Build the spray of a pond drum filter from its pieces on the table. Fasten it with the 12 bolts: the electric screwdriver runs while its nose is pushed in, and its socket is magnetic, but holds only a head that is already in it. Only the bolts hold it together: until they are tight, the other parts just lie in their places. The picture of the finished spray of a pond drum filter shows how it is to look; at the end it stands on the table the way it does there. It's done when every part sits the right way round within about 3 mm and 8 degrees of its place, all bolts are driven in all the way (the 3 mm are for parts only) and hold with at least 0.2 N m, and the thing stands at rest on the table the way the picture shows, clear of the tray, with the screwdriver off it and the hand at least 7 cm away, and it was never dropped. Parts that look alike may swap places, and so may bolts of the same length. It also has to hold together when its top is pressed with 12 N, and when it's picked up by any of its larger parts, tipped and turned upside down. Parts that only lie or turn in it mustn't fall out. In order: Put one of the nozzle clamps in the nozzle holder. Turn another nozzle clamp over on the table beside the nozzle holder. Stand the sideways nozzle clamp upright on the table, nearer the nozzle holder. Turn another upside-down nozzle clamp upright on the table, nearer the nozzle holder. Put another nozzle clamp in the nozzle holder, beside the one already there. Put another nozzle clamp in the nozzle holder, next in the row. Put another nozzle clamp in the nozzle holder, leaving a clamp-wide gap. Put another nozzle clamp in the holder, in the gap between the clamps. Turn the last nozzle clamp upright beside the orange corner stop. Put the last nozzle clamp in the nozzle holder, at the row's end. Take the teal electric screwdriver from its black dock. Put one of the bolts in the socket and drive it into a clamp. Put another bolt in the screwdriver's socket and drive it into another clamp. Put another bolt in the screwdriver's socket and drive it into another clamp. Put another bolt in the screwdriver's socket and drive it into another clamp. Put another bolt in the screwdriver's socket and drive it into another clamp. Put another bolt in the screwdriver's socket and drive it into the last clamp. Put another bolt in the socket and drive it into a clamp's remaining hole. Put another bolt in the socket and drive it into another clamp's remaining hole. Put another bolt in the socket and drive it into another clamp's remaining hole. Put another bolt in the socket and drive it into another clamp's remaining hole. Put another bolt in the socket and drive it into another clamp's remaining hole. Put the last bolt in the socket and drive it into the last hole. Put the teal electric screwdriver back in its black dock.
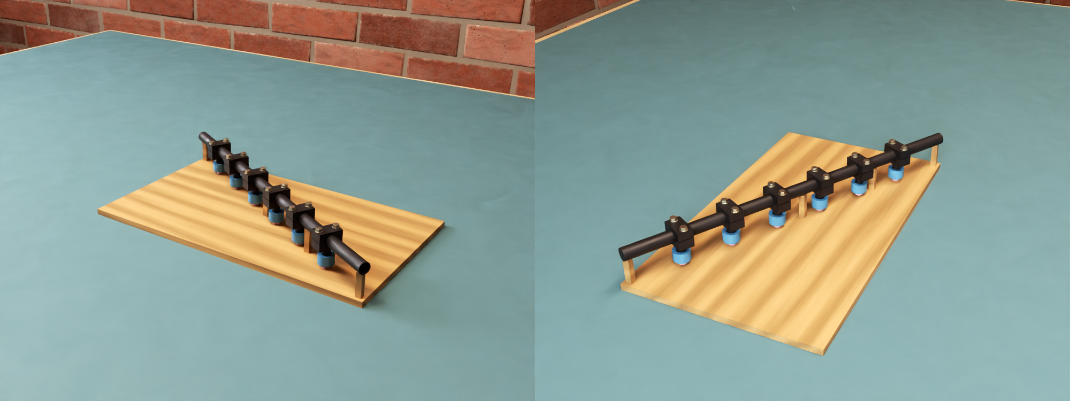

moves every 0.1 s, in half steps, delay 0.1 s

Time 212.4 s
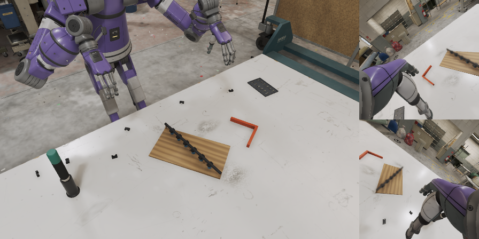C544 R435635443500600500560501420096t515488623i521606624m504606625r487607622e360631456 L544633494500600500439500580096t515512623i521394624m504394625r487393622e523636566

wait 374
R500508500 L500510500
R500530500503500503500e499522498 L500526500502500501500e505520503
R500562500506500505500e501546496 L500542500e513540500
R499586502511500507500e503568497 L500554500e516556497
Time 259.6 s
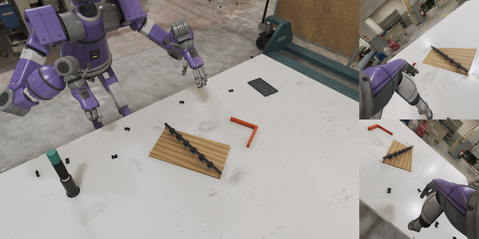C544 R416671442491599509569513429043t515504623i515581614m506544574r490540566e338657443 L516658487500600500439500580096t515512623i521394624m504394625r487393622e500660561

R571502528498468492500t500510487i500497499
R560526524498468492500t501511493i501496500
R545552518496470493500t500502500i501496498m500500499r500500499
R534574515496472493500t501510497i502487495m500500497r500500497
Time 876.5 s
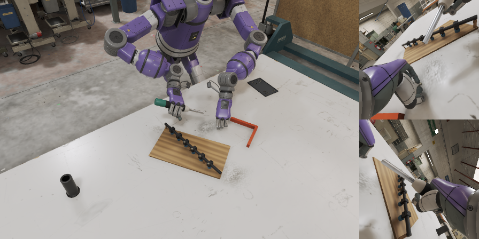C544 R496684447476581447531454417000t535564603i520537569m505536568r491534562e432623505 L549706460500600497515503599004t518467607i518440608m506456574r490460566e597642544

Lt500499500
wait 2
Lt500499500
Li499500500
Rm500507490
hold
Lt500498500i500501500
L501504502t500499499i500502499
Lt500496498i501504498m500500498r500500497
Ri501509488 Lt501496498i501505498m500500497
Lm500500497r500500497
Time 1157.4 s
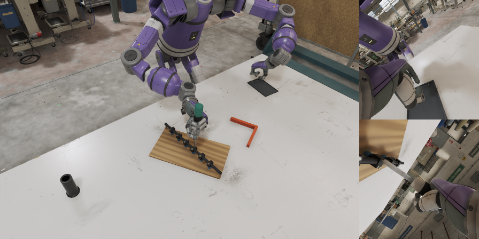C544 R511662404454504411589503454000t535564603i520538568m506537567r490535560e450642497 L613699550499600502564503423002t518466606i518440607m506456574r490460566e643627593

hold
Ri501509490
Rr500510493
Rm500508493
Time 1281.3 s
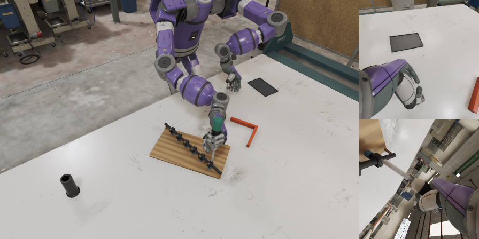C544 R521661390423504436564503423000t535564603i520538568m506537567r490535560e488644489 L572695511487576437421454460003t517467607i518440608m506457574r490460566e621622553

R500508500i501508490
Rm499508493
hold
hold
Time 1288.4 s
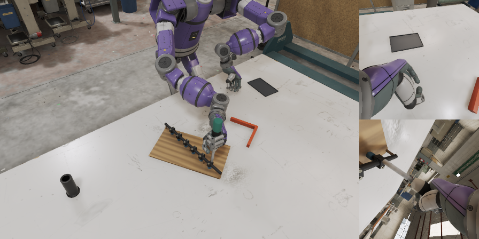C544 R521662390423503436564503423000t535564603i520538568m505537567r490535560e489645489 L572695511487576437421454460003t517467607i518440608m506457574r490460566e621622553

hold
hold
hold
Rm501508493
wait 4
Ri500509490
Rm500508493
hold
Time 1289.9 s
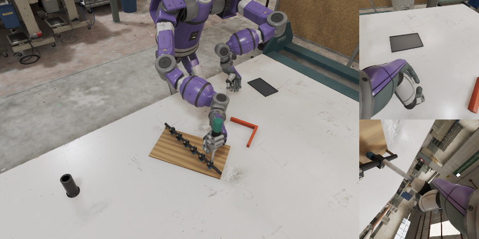C544 R521662390423503436564503423000t535564603i519538568m506537567r490535560e489645489 L572695511487576437421454460003t517467607i518440608m506457574r490460566e621622553

hold
hold
hold
Ri502509490
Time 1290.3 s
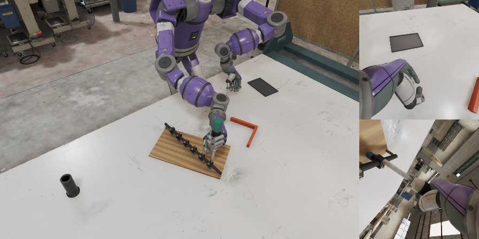C544 R521662390423503436564502423000t535564603i520538567m505537567r490535560e489645489 L572695511487576437421454460003t517467607i518440608m506457574r490460566e621622553

Rm500508493
hold
hold
hold
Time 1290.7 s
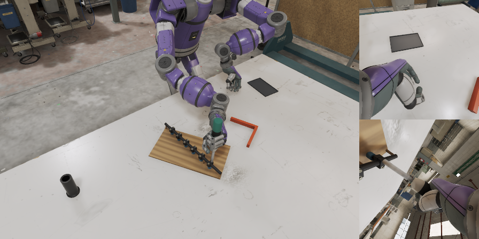C544 R521662390423503436564503423000t535564603i520538568m505537567r490535560e489645489 L572695511487576437421454460003t517467607i518440608m506457574r490460566e621622553

Rm501508493
hold
hold
hold
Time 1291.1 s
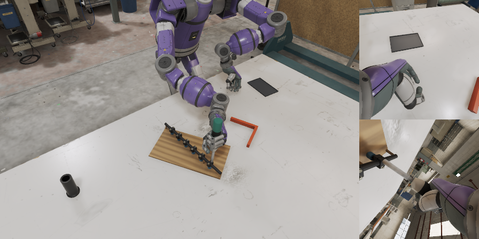C544 R521662390423503436564503423000t535564603i520538568m506537567r490535560e489645489 L572695511487576437421454460003t517467607i518440608m506457574r490460566e621622553

Ri501508489
hold
hold
Rm500508493
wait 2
Rm499508493
hold
R500508500i500509490
R496508499499500498500
R489510499501500491500
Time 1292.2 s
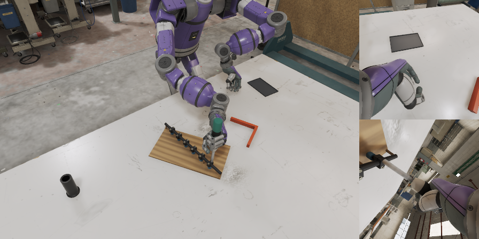C544 R521662390423503436564503423000t535564603i520538567m505537567r490535560e489645489 L572695511487576437421454460003t517467607i518440608m506457574r490460566e621622553

R482512497504500484500
R476514497504500478500
R472516496504500472500
R469520495505500469500i501508489
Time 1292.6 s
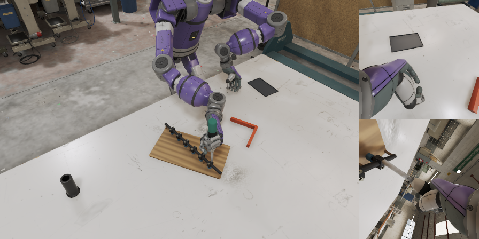C544 R518664390424514436564497423000t535564603i519538568m505537567r490535560e485645489 L572695511487576437421454460003t517467607i518440608m506457574r490460566e621622553

R469524495505500469500m501508494 L500500500
R472522496506500471500
R476518497503500476500
R482510497501500483500i502508490
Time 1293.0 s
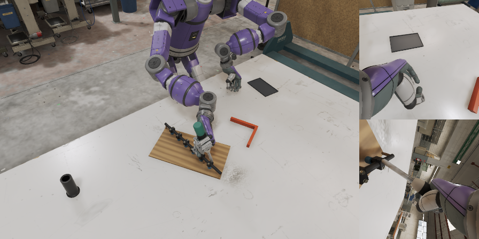C544 R512668389429532437562486423000t535564603i520538568m506537567r490535560e478646490 L572695511487576437421454460003t517467607i518440608m506457574r490460566e621622553

R487498498501500491500
R489486499e488488495
R489474497
R489474497m500507493
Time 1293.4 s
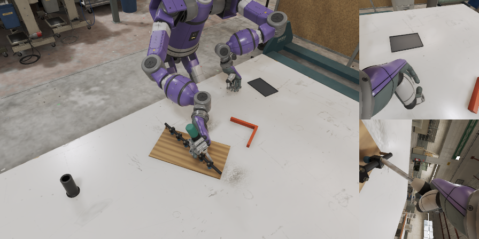C544 R509668388432538438561482423000t535564603i520538568m506537567r490535560e474645490 L572695511487576437421454460003t517467607i518440608m506457574r490460566e621622553

R491480499
R496486499i501508489
Rm499508493
hold
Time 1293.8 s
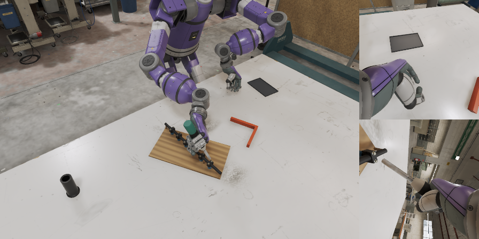C544 R507665388432538438561482423000t535564603i520538568m506537567r491535560e472644490 L572695511487576437421454460003t517467607i518440608m506457574r490460566e621622553

hold
Ri500509490
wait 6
Ri501508489
hold
Rm500508493
hold
hold
hold
B500499500
B499496501
R500498500i502508490m501508494 B497493501
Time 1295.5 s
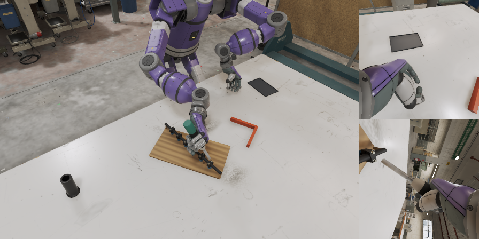C544 R507664388432538438561482423000t535564603i520538567m505537567r490535560e472644490 L572695511487576437421454460003t517467607i518440608m506457574r490460566e620622553

B495488502
B494484502
B493480503
Rr499509493 B491477503
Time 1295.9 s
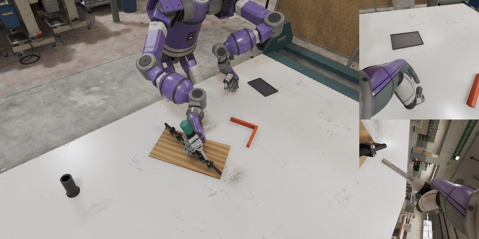C544 R503664387432538437561482423000t535564603i521538568m506537567r491535560e468643489 L567695510487576437421453460003t517467607i518440608m506457574r490460566e616622553

B490474504
Ri501508489m499508493 B489471505
B488468505
Ri500509489 B488466505
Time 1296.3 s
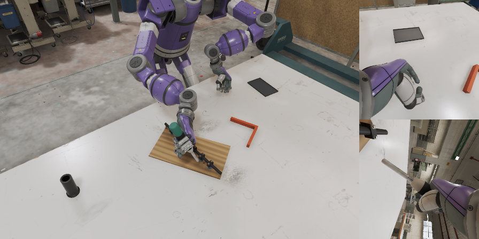C544 R494664385433538436562482424000t535564603i520538568m506537567r490535560e458643486 L557695509488576437422453459003t517467607i518440608m506457574r490460566e605622552

B487464505
B486463506
B486462506
B486461506
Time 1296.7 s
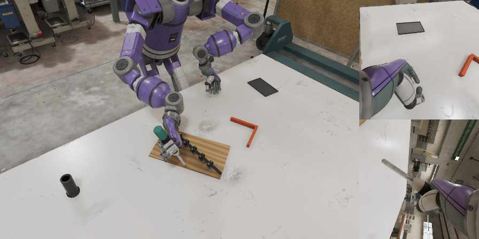C544 R482664381434538435563482425000t535564603i520538568m505537567r490535560e444643481 L543695506489577437422454458003t517467607i518440608m506457574r490460566e590622549

B485460506
B485461506
B485462506
B486462506
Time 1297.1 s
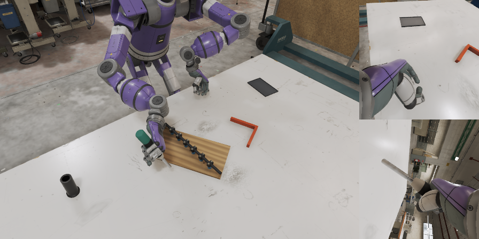C544 R468664376435538434564482426000t535564603i520538568m505537567r490535560e429643476 L527695503490577436423454456003t517467607i518440608m506457574r490460566e574622547

B487464506
B488465505
B488467505
Ri501508490 B489471504
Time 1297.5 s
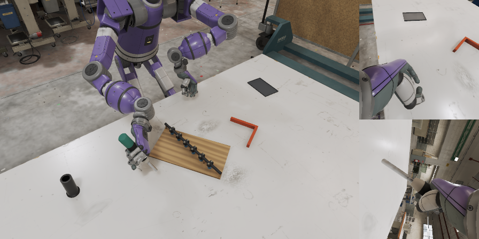C544 R456664372436538433566482427000t535564603i520538568m505537567r490535560e414643471 L513695499491576436424454455003t517467607i518440608m506457574r490460566e558622545

B489473504
B491476504
B493480504
B494484503
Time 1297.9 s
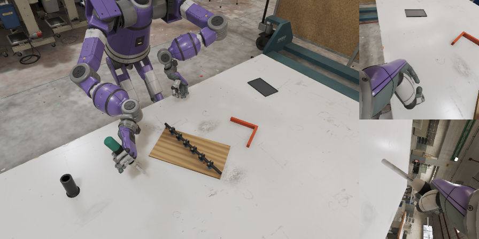C544 R446664369437538432567482428000t535564603i520538568m505537567r490535560e404643468 L501695497492576436424454454003t517467607i518440608m506457574r490460566e547622543

B495487502
B497491501
B498495500
Ri502508490m501507493
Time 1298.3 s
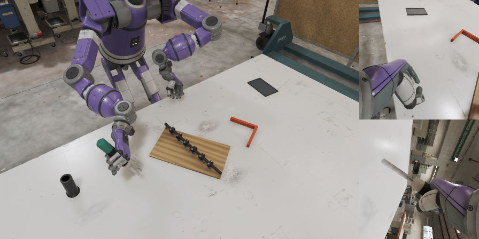C544 R442664367437538432567482428000t535564603i520538568m505537567r490535560e399643466 L496695495492577436425454454003t517467607i518440608m506457574r490460566e541622542

hold
hold
hold
Rm500508493
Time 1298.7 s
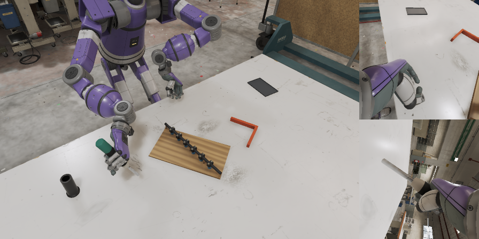C544 R442664367437538432567482428000t535564603i521538568m506537567r490535560e398643466 L496695495492576436425454454003t517467607i518440608m506457574r490460566e541622541

hold
Ri501509490
Rm499508493
hold
Ri500508489
hold
Rr499510494
R494496500500500500500
R485492500501502502500m500508494
R468486497500502506500
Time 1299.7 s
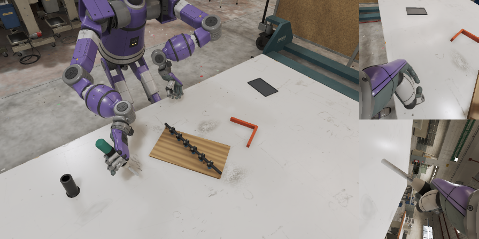C544 R441664367437538432567482428000t535564603i520538567m505537567r490535560e398643466 L496695495492577436425454454003t517467607i518440608m506457574r490460566e541622541

R453478496499504511500
R436470497498504515500
R424466496497506518500r500509493
R417464496496506520500
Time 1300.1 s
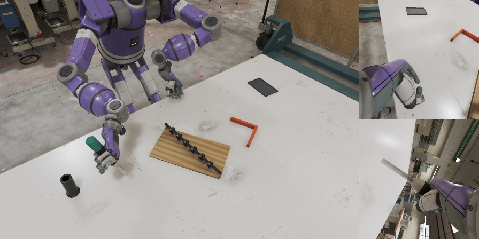C544 R432660366433532433567486427000t535564603i520538568m505537567r490535561e392641466 L496695495492576436425454454003t517467607i518440608m506457574r490460566e541622541

R417464496496506520500
R419464496498506520500i501509490
R417464494498508520500
R419466494498508520500
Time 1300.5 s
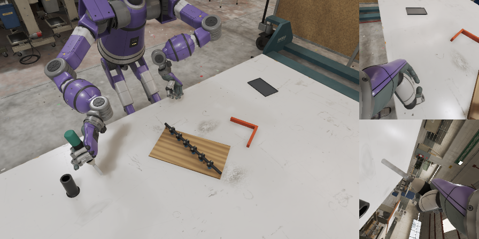C544 R414652366426519435565494424000t535564603i520538568m505537567r491535560e380637467 L496695495492576436425454454003t517467607i518440608m506457574r490460566e541622541

R419466494498508520500m500507493r499509493
R429474494496506516500e463474509
R441484497498504513500
R460500498500502508500
